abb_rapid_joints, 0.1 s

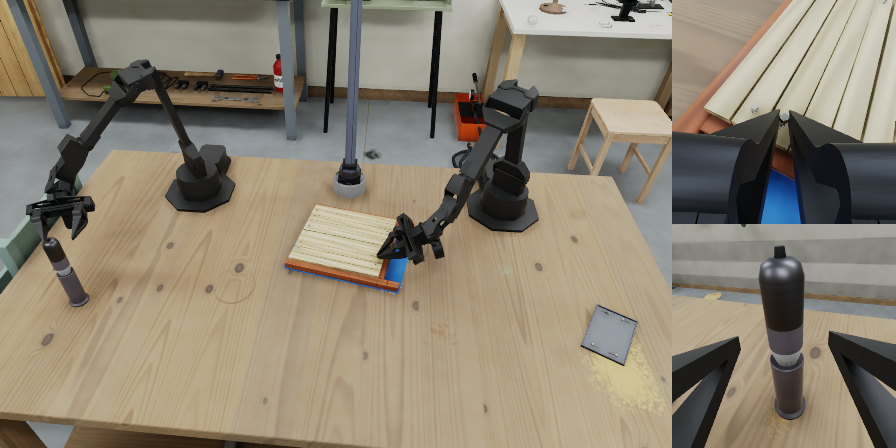R joints -49 11 119 92 64 52, 473 -665 165, 91 33 -26, 34 -94 0, 60. L joints 39 14 125 89 30 -115, 337 111 46, 12 -75 -66, -98 -20 6, 6. Camera 1300 84 1005, -74 -7 -66, -10 100 0
T_ROB_R: MoveAbsJ [-49.0,11.4,118.6,91.6,64.5,52.4], vmax, fine, tool0;
T_ROB_R: g_MoveTo 59.9;
T_ROB_L: MoveAbsJ [39.2,13.8,125.0,89.0,30.3,-114.9], vmax, fine, tool0;
T_ROB_L: g_MoveTo 5.9;

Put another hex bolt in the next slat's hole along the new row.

T_ROB_L: MoveAbsJ [39.0,14.5,125.7,93.1,30.9,-118.6], vmax, fine, tool0;
T_ROB_L: g_MoveTo 1.6;
